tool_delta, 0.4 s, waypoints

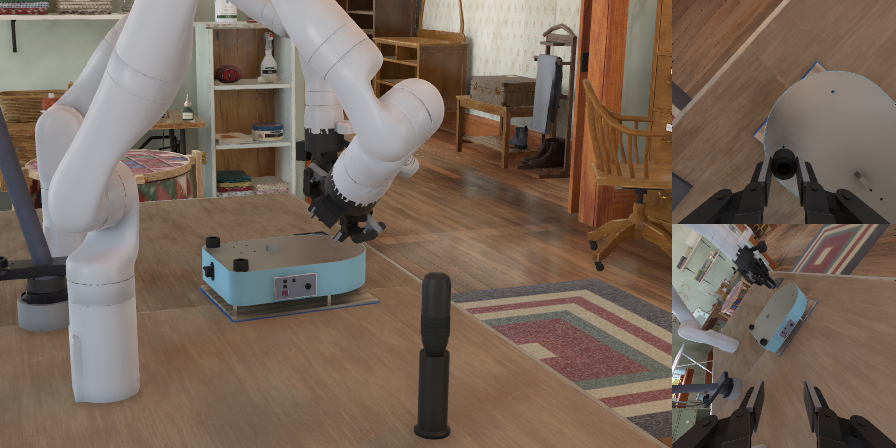R -6 323 1359, -26 57 78, 72 65 -23, 42. L -19 407 1845, 2 100 -4, -43 -3 -90, 26. Camera 565, 0 24 97, 100 -1 0

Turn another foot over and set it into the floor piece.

R424535455481485505500 L499501505503497501497
